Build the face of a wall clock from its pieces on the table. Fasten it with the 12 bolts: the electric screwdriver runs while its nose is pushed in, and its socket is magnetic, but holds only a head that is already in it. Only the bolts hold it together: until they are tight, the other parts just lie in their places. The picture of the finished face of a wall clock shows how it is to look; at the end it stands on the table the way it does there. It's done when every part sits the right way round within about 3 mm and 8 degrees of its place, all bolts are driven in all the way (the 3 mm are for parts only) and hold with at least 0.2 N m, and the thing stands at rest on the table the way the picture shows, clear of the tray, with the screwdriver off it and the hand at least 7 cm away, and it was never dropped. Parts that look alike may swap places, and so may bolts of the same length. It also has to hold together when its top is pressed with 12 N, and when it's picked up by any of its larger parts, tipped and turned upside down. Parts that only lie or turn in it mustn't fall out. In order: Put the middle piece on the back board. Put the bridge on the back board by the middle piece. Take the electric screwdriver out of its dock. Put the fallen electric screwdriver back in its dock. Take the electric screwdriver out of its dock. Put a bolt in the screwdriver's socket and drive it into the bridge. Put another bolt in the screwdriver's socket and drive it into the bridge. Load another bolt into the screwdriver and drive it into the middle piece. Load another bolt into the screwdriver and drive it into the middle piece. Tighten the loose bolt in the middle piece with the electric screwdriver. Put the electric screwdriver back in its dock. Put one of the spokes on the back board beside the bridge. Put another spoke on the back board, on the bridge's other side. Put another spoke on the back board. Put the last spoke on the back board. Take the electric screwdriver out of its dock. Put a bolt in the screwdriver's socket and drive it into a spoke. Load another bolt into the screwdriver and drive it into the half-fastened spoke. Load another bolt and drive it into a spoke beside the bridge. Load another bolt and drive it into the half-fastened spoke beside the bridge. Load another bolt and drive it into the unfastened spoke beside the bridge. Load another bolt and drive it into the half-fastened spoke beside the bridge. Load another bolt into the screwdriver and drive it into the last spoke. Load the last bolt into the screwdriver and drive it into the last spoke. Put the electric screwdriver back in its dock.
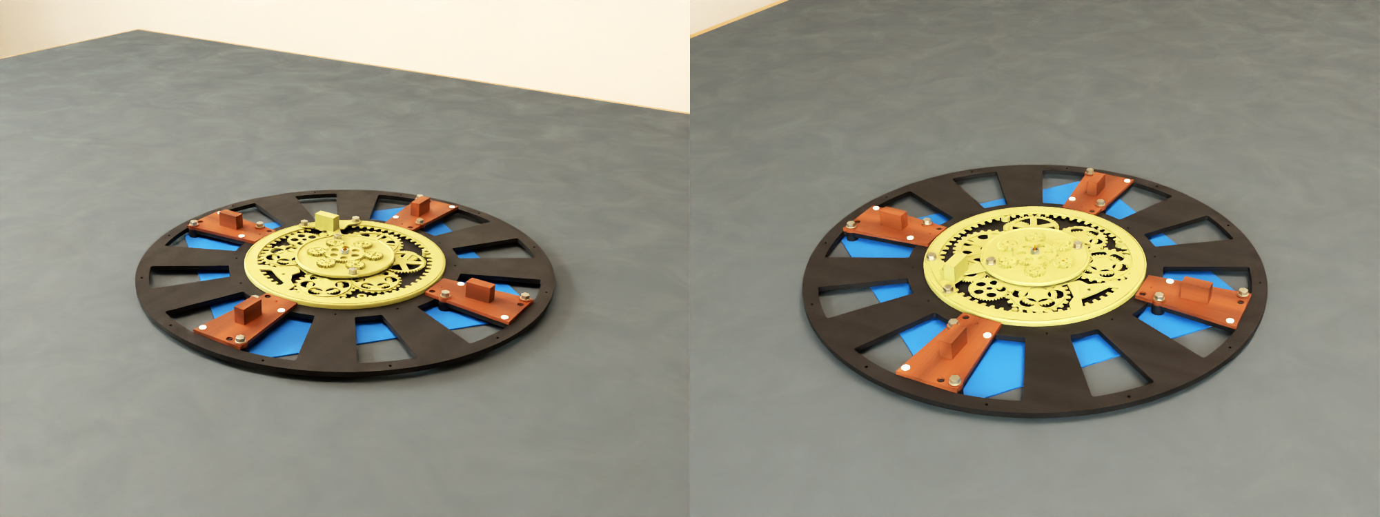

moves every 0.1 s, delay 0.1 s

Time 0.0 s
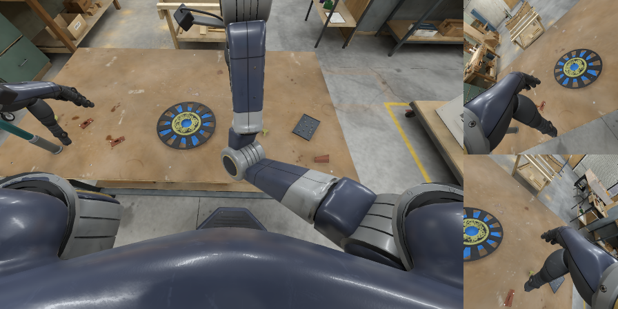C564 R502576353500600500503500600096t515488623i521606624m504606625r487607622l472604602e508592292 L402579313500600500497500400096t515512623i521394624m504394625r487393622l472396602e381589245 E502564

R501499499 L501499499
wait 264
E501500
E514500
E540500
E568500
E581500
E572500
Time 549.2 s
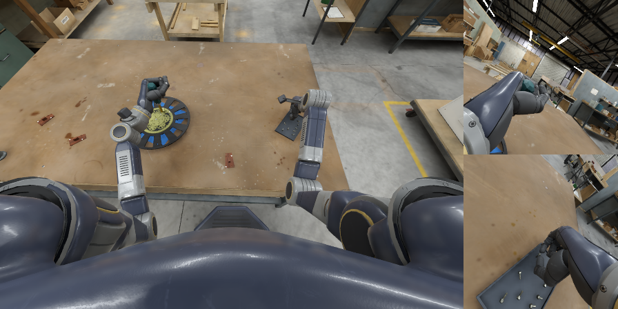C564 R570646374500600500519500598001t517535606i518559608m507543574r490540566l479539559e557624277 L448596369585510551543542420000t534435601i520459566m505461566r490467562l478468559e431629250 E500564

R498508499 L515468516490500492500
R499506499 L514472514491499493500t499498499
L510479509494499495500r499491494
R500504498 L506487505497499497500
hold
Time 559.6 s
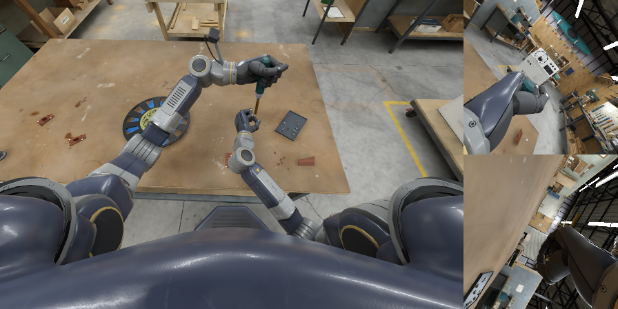C564 R525623353572521566432500574000t518541605i519553607m507545563r490543556l478542551e555630245 L535572342573502432432505427000t534435602i521459566m506461566r491467562l478468559e433604302 E500564

L498498496501506500500t499498499i501495489
Lm500495489
hold
hold
hold
Lm499495489
Lr498492494
Li500494489
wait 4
Lr500491494
hold
Lm500495489
hold
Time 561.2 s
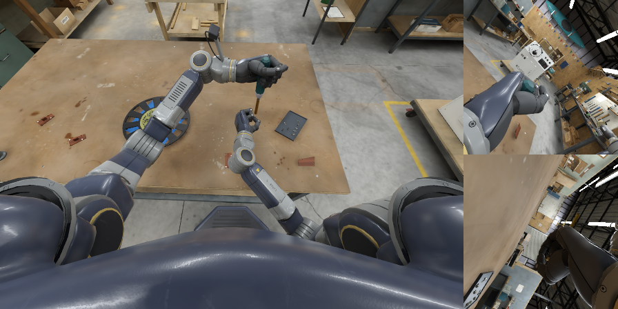C564 R525623353572521566432500574000t518541605i519553607m507545563r490543556l478542551e555630245 L534572341568502426426506433000t534435602i520459566m505461566r491467562l478468559e434602305 E500564

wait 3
Li501495489
hold
hold
Lt500498498
Ll499490491
R500499501500499500500
R500498503500497500500
R501496504500496500500 Lt499498499
R501496504500496500500 Lm501495489r498492494
R501496503500496500500
hold
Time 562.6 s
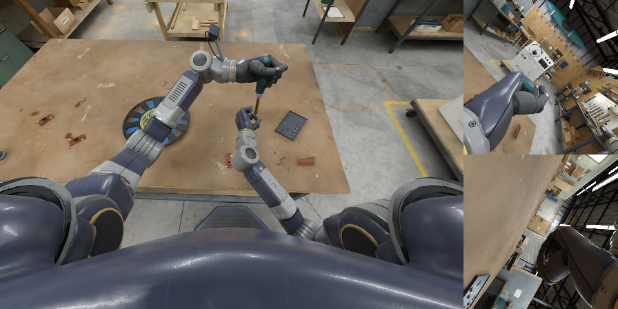C564 R525622355568521570429500570000t518541606i519553607m507545563r490543556l478542551e555630244 L534572341568502426426506433000t535435601i520459566m506461566r491467562l478468559e434602305 E500564

hold
R500499499
Lt499498499m500495489
Lr500491494
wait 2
Lt500498499
Lm499495489
Ri503487490
R500499498 Ll500490490
R500498498
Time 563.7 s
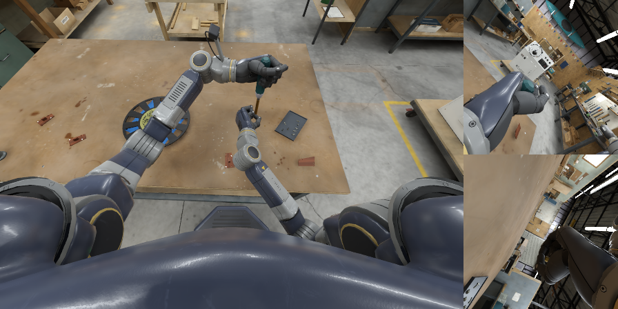C564 R525621356567521571427500569000t518541605i519553607m507545563r490543556l478542551e555630244 L534572341568502426426506433000t535435602i520459566m505461566r491467562l478468559e434602305 E500564

R500498498
R500498498
R500498497500499500500
R500497497500497500500 Ll500490491
R501498498500495500500
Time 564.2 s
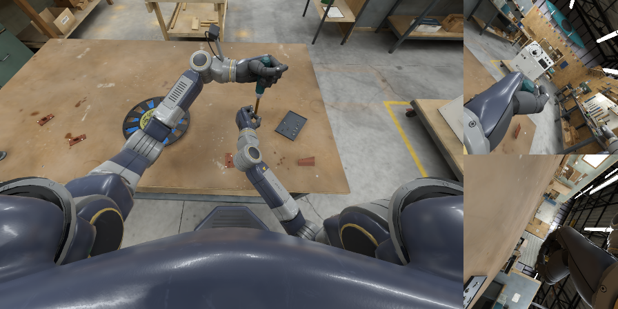C564 R525620355566522572426500568000t518541605i519553607m507545563r490543556l478542551e556630243 L534572341568502426426506433000t535435602i521459566m505461566r491467562l478468559e434602304 E500564

R501499499500492500500 Lm500494489
R501499499500490500500 Lr498492494
hold
R499499500500505500500 Lt499497499
R498500500500514500500 L500499499501500501500
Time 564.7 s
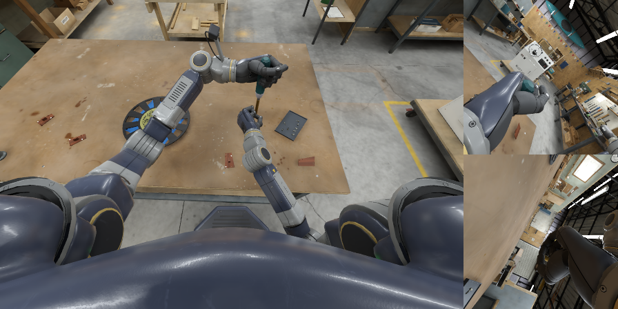C564 R525620355558522578420501559000t518541605i519553607m507545563r490543556l478542551e556630238 L534571341568502426426506433000t535435602i521459566m505461566r490467562l478468559e434602305 E500564

R499500501501518500500
R499499500501512500500
R500499498500499500500 Lt499497498r500491494
R501499497500493500500
R501499498500495500500 Lt499497497
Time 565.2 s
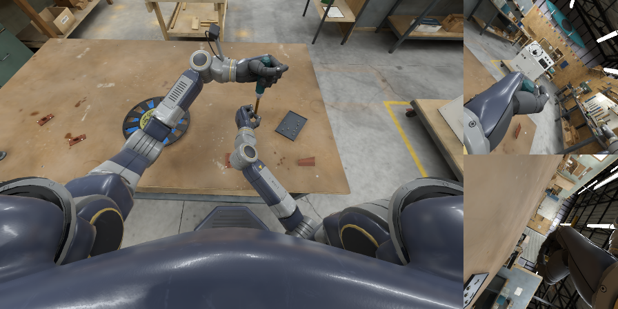C564 R525620355568521570428500570000t518541605i519553607m507545563r490543556l478542551e555630244 L535572341568503426426506433000t535435603i521459566m505461566r491467562l478468559e434602305 E500564

R500499499
hold
Lt499498498
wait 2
Ll499490491
R500500499500499500500
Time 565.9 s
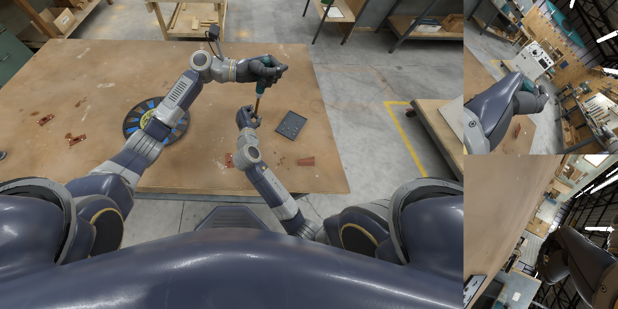C564 R525620355567521571427501569000t518541606i519553607m507545563r490543556l478542551e555630244 L534571341568503426426506433000t534434601i521459566m505461566r491467562l478468559e434602305 E500564

R500501499500498500500 Lt499498499
Lm501494489
hold
hold
R500500499 Lr498491494
Lt499498499
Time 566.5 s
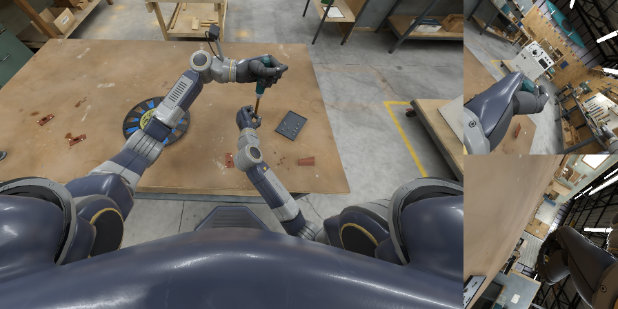C564 R525620355566521572426501567000t518541605i519553607m507545563r490543556l478542551e556630243 L534572341568502426426506433000t534434601i521459566m506461566r491467562l478468559e434602305 E500564

Lm500494489
Ll500490491
hold
R500499499
Rt501507496i502492495 Lt499498499m499494489r499491494
Rt500501500i500499500
Rt500499500i498501500
Rt500497500i496503500 Lr500491494
Rt500496500i499504500
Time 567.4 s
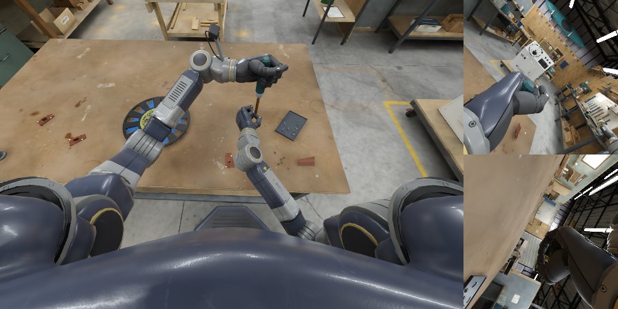C564 R525620355566522572426501567000t518540606i519554607m507545563r490543556l478542551e556630243 L534571341568503426426506433000t534435602i520459566m505461566r490467562l478468559e434601305 E500564

Rt500492501i499507500m500499502r500499502l500499501
Ri499506500m500499506r500499504l500499503
Rm500499508l500499503
Ri500502500m500499507r500499506l501499506 Li500494489
Rm499500505 Lm500494489
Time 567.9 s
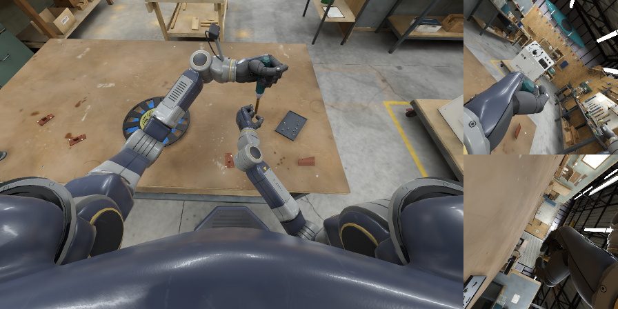C564 R525620355566522572426501567005t518532607i518562607m507543568r490542559l478540554e556630243 L534571341568503426426506433000t534435602i520459566m505461566r491466562l478468559e434601305 E500564

Rr500499505l500499504
Rm500501502r500500502
R498500497r500500502 Lr499492494
R496500495
R497501488 L499498499
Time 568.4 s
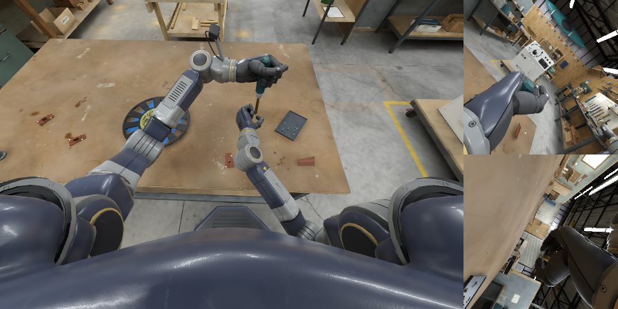C564 R524620355566522572426501567006t518532607i518563607m506544574r490541566l478539559e556630243 L534571341568503426426506433000t534435602i520459566m505461566r491467562l478468559e434601305 E500564

R502501478 L498496500
R510501475500502503500t500501499i500499500 L493494501501499500500
R519502479498506509500t500505498i500496499m500500499r500500498l501500499 L485494504501497500500
R527502486495510515500t501508496i501493497m500500497r500500497l501500497 L474497507500493501500i501495489e480504491
R532502494493513520500t501510496i502491496 L462502508500487501500t500498499
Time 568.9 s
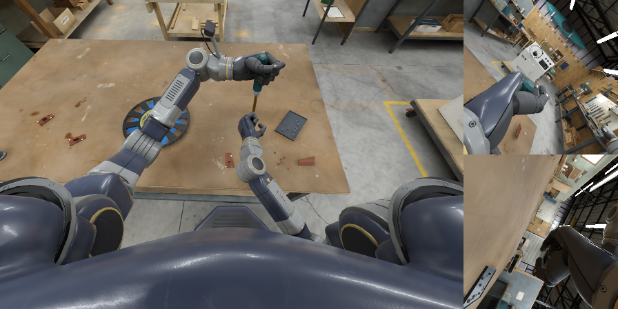C564 R528622345567527569429497570004t518533606i518561607m506544574r490541566l479539559e557629233 L531570342569503428428506431000t534435602i520459566m505461566r491467562l478468559e432602304 E500564

R534502498492514522500t501506498i501494498m500500497r500500497l501500497 L454506508500484500500
R535501498493514522500t499494503i499505503m500500502r500500502l500500502 L451506508501483500500m501494489e472518468
R536500498493515522500r500500502 L452506508501483500500
R536500498492515522500m500500503 L453507508501483501500r498492494
R535498499492514522500r500500501l500500502 L453507508500483501500e486513467
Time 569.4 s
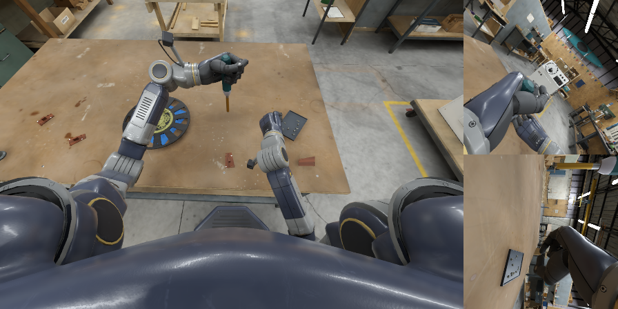C564 R547624343564562546453483587001t518536605i519559607m507544573r491540565l479539558e555629234 L508572348587502451451506413000t535435602i520459566m506461566r491467562l478468559e418610289 E500564

R534496500493514522500 L453507507500483500500
R533494500493514522500 L453507507501484500500t499498498m500494489
R533493500492514522500 L453507508501484501500r499491494e495510473
R533491500492514522500 L453507509500483501500
R533492500492515522500 L454507508500483501500
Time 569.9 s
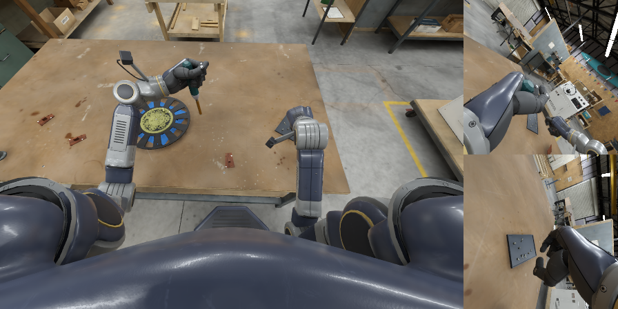C564 R565623342540589520486484598003t517533606i518561608m507544574r491540566l479539560e554630248 L482577354598502482482506402000t535435602i520459566m506461566r490467562l478468559e414618271 E500564

R534493499493514522500 L454506508500483501500m499494489
R534494497494513521500 L454506508500483501500r500491494e501505482
R529495495494511517500 L455506507500483501500
R521497495496507511500 L455506507500483500500
R512499496498504506500 L455506507500483500500
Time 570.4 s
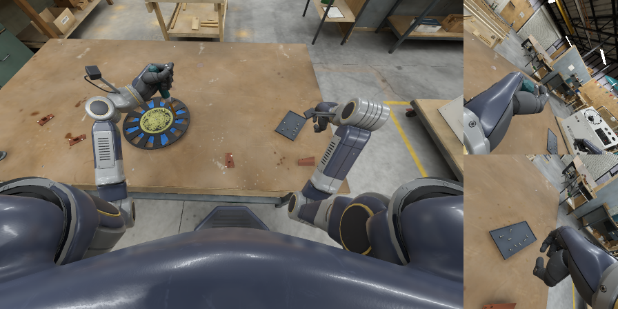C564 R581620340505600502514497599003t517533606i518561608m507544574r491540566l479539560e559627267 L456582361599503515515505401000t535435601i520459566m505461566r491466562l478468559e416622260 E500564

R505500498 L455506508500483501500t499498499
R501500499 L455507508500484501500e501501492
L458510508500485501500
L465513506500488501500
L476517504
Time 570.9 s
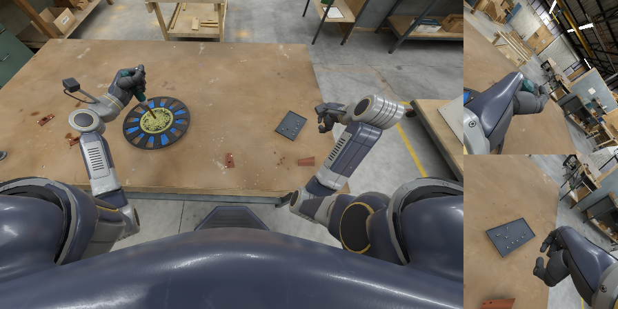C564 R584620340500600500518500598003t517533606i518561608m507544574r491540566l479539560e560627269 L429587367589502546546505412000t534435602i520459566m505461566r491466562l478468559e419624254 E500564

L486516502500498500500r499492494
L493511501m500494489l499490492
L497506500499500501500t500498499
hold
hold
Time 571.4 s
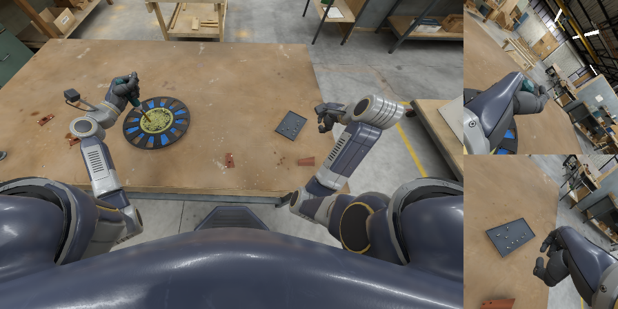C564 R584620340500600500518500598003t517533606i518561608m507544574r491540566l479539560e560627268 L423594369587502549549505413000t535435602i520459566m505461566r491466562l478467559e420625254 E500564

Lt499498499
hold
hold
Lr498491495l500490491
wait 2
Lr499492494
hold
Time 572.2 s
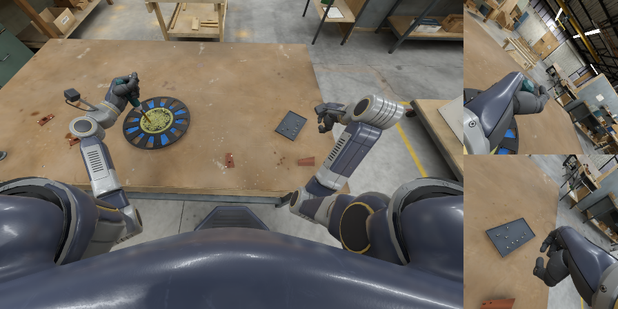C564 R584620340500600500518500598003t517533606i518561608m507544574r491540566l479539560e560627268 L423594369587503549549505413000t535435602i520459566m505461566r490466562l478467559e420625254 E500564

hold
hold
Lt499497499
Lm501495489r500492494
hold
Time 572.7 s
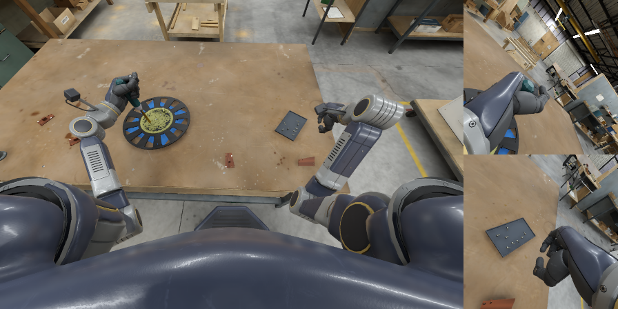C564 R584620340500600500518500598003t517533606i518561608m507544574r491540566l479539560e560627268 L423594369587503549549505413000t535435602i520459566m505461566r490466562l478467559e420625254 E500564

hold
Lt499497498
Lt499497497l499491491
hold
Lm500495489
hold
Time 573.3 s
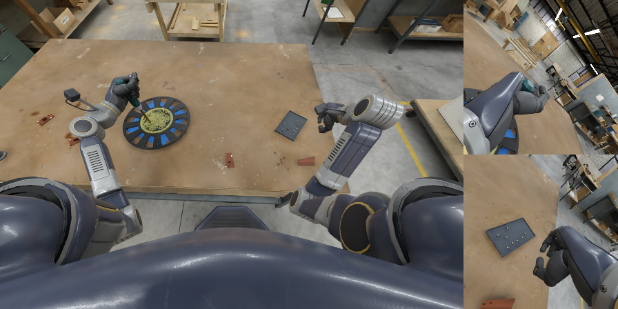C564 R584620340500600500518500598003t517533606i518561608m507544574r491540566l479539560e560627268 L423594369587503549549505413000t534434601i520459566m505461566r491466562l478468559e420625254 E500564

hold
Lm499494489
hold
Ll500490491
hold
L501499498t499498499
L501500498
L501500498
L501500499r499492495
L501501499
L501502499
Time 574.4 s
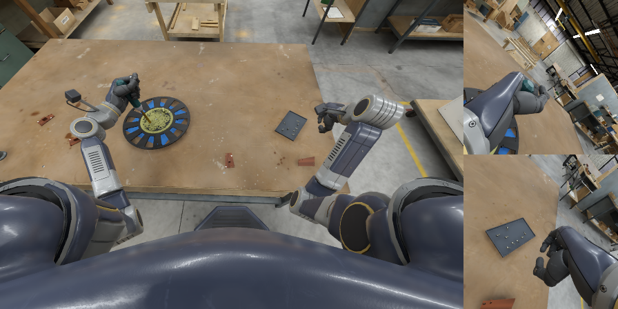C564 R584620340500600500518500598003t517533606i518561608m507544574r491540566l479539560e560627268 L423595368587503549549505413000t534434602i520459566m505461566r491466562l478468559e420625254 E500564

L500502499m500495489
L500501499
L500501499
L500502499
L500502499t500498498
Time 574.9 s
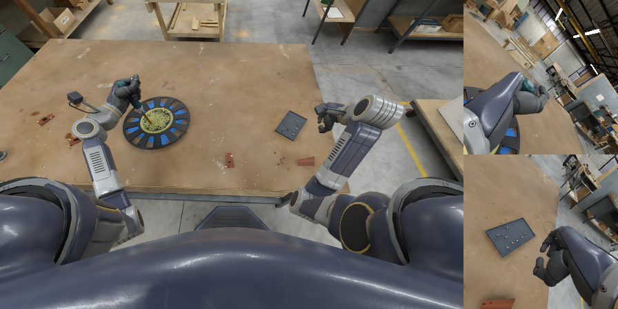C564 R584620340500600500518500598003t517533606i518561608m507544574r491540566l479539560e560627268 L423596369587503549549505413000t534434602i520459566m505461566r491466562l478468559e421625254 E500564

hold
hold
L500501500
Lr499492494
Lt499499499
hold
hold
Lt499498500
hold
Lm501494489
hold
hold
hold
hold
Lt499498498m500495489
hold
Lm499495489
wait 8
Lt500498499
hold
L500500499
L500499499
hold
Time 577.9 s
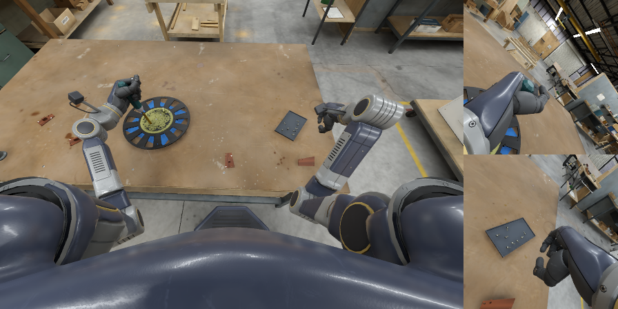C564 R583620340500600500518500598003t517533606i518561608m507544574r491540566l479539560e560627269 L423596369587504549549505413000t535435602i520459566m505461566r491466562l478468559e421625254 E500564

hold
L501500499t499497498
L501501499l500490490
L501504499
L500506499
L500507499
L500508500
L499508500m500494489
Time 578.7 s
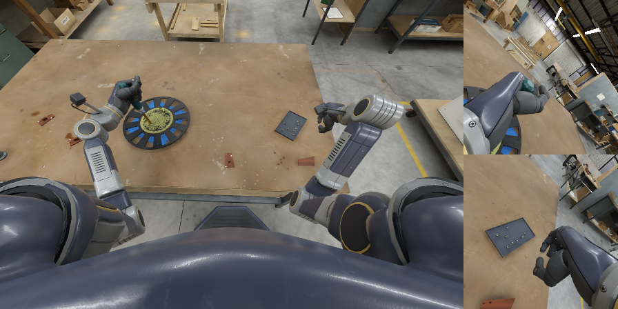C564 R583620340500600500518500598003t517533606i518561608m507544574r491540566l479539560e560627269 L423598369587504549549506413000t535435602i520459566m505461566r491466562l478468558e421625254 E500564

L499508500l499490491
L498508500
hold
R499499500
hold
